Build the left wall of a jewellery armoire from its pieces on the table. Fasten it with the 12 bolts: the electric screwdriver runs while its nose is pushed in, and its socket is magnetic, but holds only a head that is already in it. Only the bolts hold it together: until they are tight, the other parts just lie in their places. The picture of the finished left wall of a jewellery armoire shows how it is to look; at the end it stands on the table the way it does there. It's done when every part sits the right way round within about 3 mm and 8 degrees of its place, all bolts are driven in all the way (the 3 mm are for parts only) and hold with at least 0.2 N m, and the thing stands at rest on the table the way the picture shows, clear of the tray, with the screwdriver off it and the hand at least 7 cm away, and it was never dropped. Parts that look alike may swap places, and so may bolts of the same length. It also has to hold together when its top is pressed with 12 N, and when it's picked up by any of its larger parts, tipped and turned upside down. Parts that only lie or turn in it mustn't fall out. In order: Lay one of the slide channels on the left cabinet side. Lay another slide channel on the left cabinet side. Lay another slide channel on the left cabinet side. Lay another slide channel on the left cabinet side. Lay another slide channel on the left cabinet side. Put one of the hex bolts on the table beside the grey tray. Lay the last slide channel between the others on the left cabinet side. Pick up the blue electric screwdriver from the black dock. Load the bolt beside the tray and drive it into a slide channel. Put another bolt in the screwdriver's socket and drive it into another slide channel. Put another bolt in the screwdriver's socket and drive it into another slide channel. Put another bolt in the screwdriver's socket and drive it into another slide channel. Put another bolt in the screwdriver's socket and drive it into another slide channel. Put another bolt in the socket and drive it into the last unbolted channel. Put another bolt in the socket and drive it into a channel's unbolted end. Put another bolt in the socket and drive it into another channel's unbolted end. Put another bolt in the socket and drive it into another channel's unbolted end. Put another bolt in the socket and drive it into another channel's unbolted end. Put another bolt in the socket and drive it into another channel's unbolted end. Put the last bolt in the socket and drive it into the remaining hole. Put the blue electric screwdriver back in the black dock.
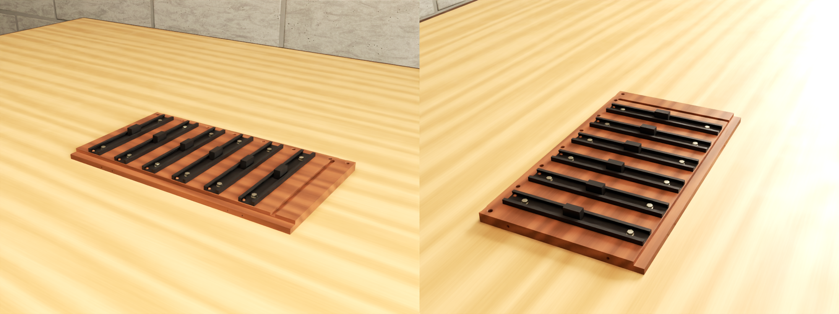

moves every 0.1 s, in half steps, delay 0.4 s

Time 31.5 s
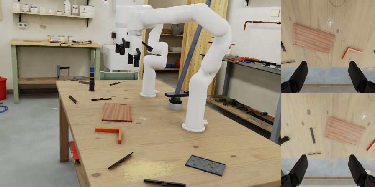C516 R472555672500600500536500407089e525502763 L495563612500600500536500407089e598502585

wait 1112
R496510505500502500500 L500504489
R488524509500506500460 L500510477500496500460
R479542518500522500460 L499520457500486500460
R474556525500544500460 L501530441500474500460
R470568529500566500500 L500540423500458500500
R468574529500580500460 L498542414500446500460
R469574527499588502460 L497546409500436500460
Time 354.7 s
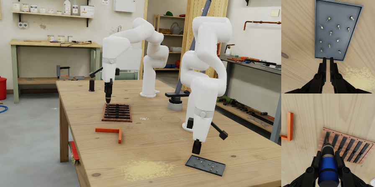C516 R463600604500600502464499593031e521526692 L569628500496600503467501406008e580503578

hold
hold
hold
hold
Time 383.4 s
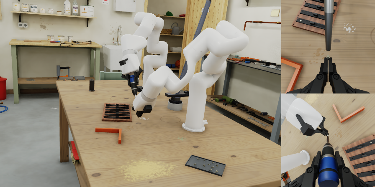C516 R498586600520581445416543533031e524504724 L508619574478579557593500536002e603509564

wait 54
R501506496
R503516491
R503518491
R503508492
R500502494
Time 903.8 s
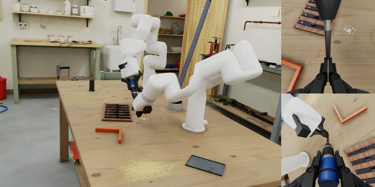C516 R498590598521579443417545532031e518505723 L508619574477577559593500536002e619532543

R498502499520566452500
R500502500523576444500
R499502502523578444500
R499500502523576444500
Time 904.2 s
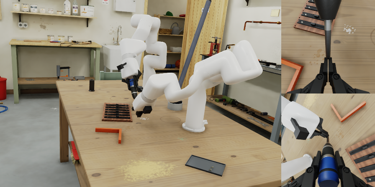C516 R498590598521579443426551543031e518505723 L508619574477577559593500536002e619532543

R499500502521572448500
R501502503518568451500
R502500501512544468500
R501500498502508494500e508500496
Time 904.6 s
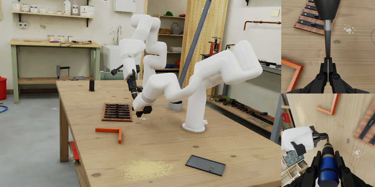C516 R497591598522580444482560578031e518506722 L508620574477577559593500536002e619532543

R501498498497488508500
hold
R503500499497496501500
hold
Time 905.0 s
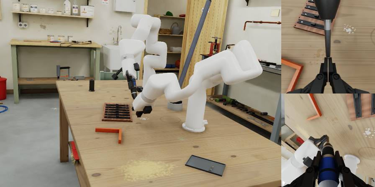C516 R497591599523579444537546580031e519505722 L508619574477577559593500536002e619532543

hold
hold
hold
hold
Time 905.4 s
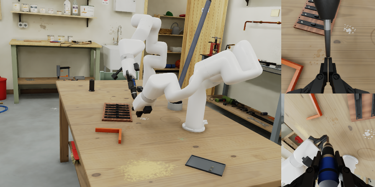C516 R497591598523580444531548582031e519506722 L508619574477577559593500536001e619532543

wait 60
L499500502500500500514
L499500502500500500510
hold
hold
R494492504 L503500492
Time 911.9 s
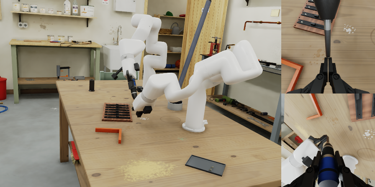C516 R497591598523580444531549582031e520506722 L508619574477577559593500536001e619532543

R493482512 L509498480
R488474527504496506500 L518498464501492496497
R484474550515482518500 L530500447502478484500
R483482570527468531500 L541502434504458472500
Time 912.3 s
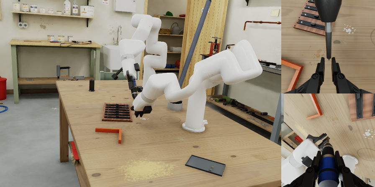C516 R497591598523579444531549582031e519506722 L508619574477577559593500536016e619532543

R480496582539458540500 L548504434505442463500e522464557
R482512589549450541500 L551506436505430457500
R481522587550446538500 L549508441507426458500
R483532577547450530500 L548508439506422460500
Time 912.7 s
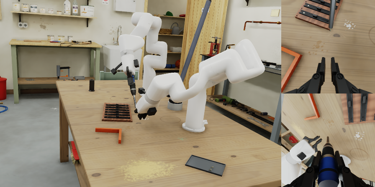C516 R495586606520585451519545587031e520504727 L512619565476579557588493547013e623531547

R490546545534466519500 L545506448507422462500
R496552518520482509500 L541504451509422465500
R499540504509492503500 L541508453510422467500
R500522500 L539508452508420471500
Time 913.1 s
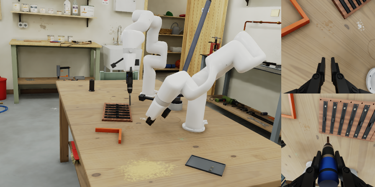C516 R491589622507598483481518597031e521503731 L522620553474583549554471579013e625522560

R501508498 L536508454508418473500e480476544
R502504501 L536506456509418476500
L537504456513418477500
L539502459513416481500
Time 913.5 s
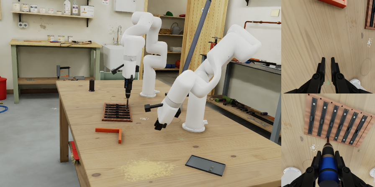C516 R490599628499600501464499593031e520504725 L532622540471589536484458590013e622513573

L537504456513414483500
L537506458512416485500
L535504457513418488500
L537502458514416492500
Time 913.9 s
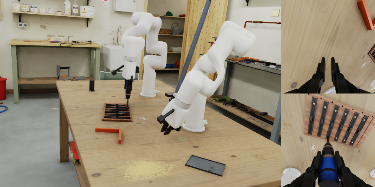C516 R490600628499600501464499593031e520504725 L540623531468592524430460559013e617508582

L536502456513414494500
L537504456514414497500e481494506
L536506454515414499500
L538506454515416501500
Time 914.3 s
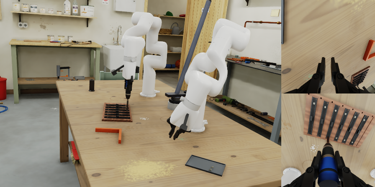C516 R490600628499600501464499593031e520504725 L548624522466593513406465502013e611505587

L538504454515416506500
L541504451516414508500
L542504449517416511500
L542504445517418513500e471498474
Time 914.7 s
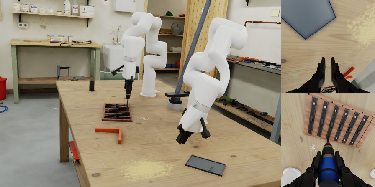C516 R490600628499600501464499593031e520504725 L555625512464593500424470442013e606504589

L545504442516416514500
L543504446517422517500e456498469
L539502452513438516500e489504471
L535502457510452512500
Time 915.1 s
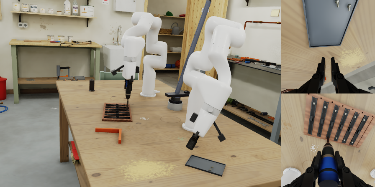C516 R490600628499600501464499593031e520504725 L564625502461591488476478406013e600502586

L534508459510454512500
L532518460509456512500
L530528464509462512500
L524532475505476508500
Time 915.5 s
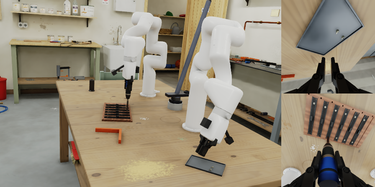C516 R490600628499600501464499593031e520504725 L573626491459589478528489405013e594503580

L513530488
L499518497
hold
hold
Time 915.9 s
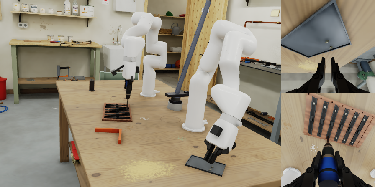C516 R490600628499600501464499593031e520504725 L579630482459587472556500417013e606507573

L499500502
hold
hold
hold
hold
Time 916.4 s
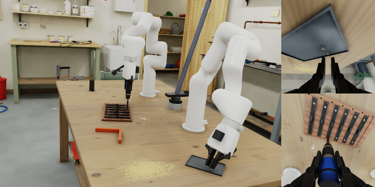C516 R490600628499600501464499593031e520504725 L580634482459586471557500418013e611510569

hold
hold
hold
hold
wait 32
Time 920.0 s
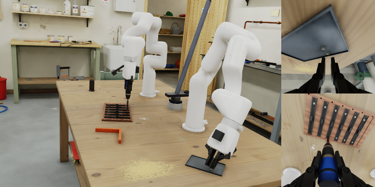C516 R490600628499600501464499593031e520504725 L580634482459586471557500418013e611510569

hold
hold
hold
hold
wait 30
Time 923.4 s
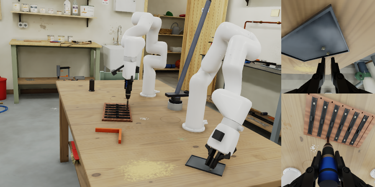C516 R490600628499600501464499593031e520504725 L580634482459586471557500418013e611510569

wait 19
R500500500
R500504500 L500508500
R499510502 L501516498
R499510502 L500516500
R500506500 L500508500
L499506502
R500500500 L500506500
R500500500
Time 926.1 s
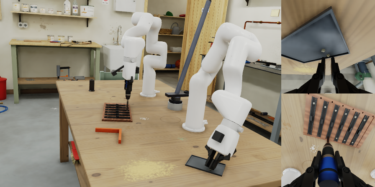C516 R490601628499600501464499593031e520505724 L580635482459586471557500418013e612511568

L500502500
R499502502
hold
hold
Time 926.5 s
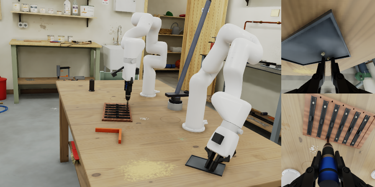C516 R490602628499600501464499593031e520505724 L580637482459586471557500418013e614512567

hold
hold
hold
hold
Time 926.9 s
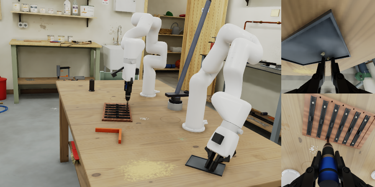C516 R490603629499600501464499593031e520505724 L580637482459586471557500418013e613512567

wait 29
R500500500
R499504502 L498502499
R501508503 L496502499
R501510503
R501510503
R500516504
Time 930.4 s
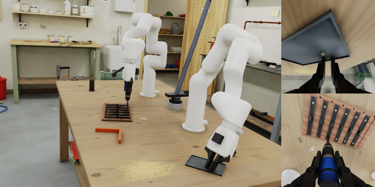C516 R490602629499600501464499593031e520505724 L580637482459586471557500418013e613512567

R500518504 L496502500
R500518504 L496502500500500500500
hold
hold
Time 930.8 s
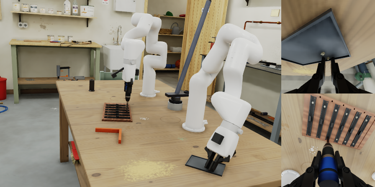C516 R490604629499600500464499593031e520505724 L580637482459587471557500418013e613512566

hold
hold
R500516504
hold
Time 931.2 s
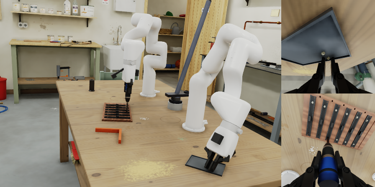C516 R490604629499600500464499593031e520505724 L580637482459587471557500418013e613511566

hold
hold
hold
hold
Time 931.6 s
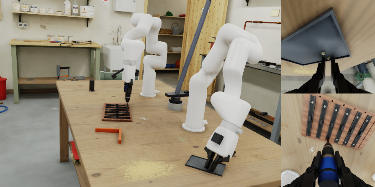C516 R490605629499600500464499593031e520505724 L580637482459587471557500418013e613511566

R502516507
hold
hold
R500516504
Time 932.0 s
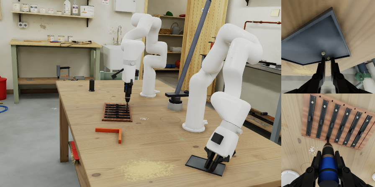C516 R490605629499600500464499593031e520505724 L580637482459587471557500418013e613511566

hold
hold
hold
hold
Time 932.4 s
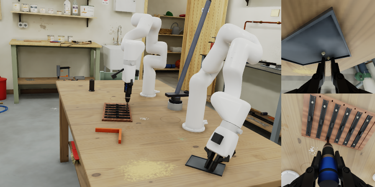C516 R490605629499600500464500593031e520505724 L580637482459587471557500418013e613511566

R502516505
hold
hold
hold
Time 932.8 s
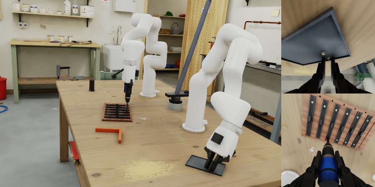C516 R490605629499600500464500593031e520505724 L580637482459587471557500418013e613512566

hold
R500516504
hold
hold
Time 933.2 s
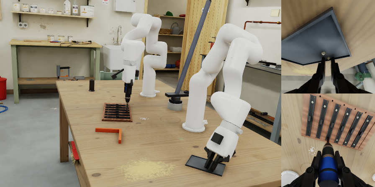C516 R490605629499600500463499593031e520505724 L580637482459587471557500418013e613512566

hold
hold
hold
hold
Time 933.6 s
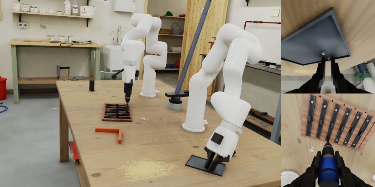C516 R490605629499600500464499593031e520505723 L580637482459587471557500418013e613512566

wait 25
L498502499500500500494
R499508502500494500500
R498500499500490500500
R499494497500492500500
R499492497 L500502500500500500497
R501486498
R498480499
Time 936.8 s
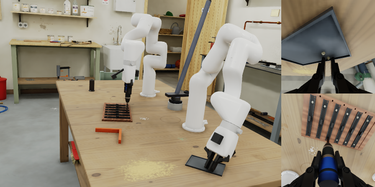C516 R490605629499600500464499593031e520505723 L580637482459587471557500418013e613511566

R499480497
hold
hold
hold
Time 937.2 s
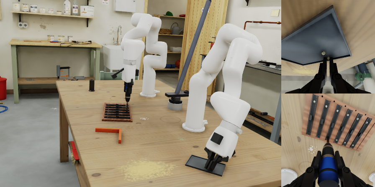C516 R490604629499600501460499591031e520505724 L579637482459587471557500418006e613512566

hold
hold
hold
hold
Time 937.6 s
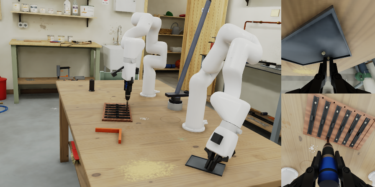C516 R490602628499600500460499591031e520505724 L579637482459587471557500418006e613512566

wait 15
L500496500
L499484502
L493472508501510498500
L479470522503526492500
L463478542502544488500
L453490557504562489500
L450498567506574489500
L450500567505580493500
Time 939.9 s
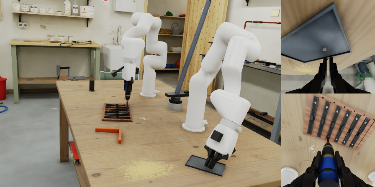C516 R490602628499600500460499591031e520505724 L579634482459587473555499416006e610509569

L451500565504582500500
L451498565507582505500
L449500562507576509500e514508484
L453506559506566513500
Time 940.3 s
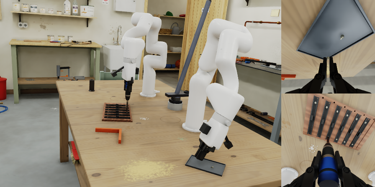C516 R490602628499600500459499591031e520505724 L569631494459591492516498401006e601505574

L461514548506550513500
L478524526503532510500
L491528507502518505500
L499522502
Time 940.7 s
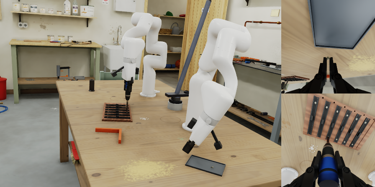C516 R490602628499600500460499591031e520505724 L559631507461590519459501409006e601506572

L498510499
L499506502
L499506502
hold
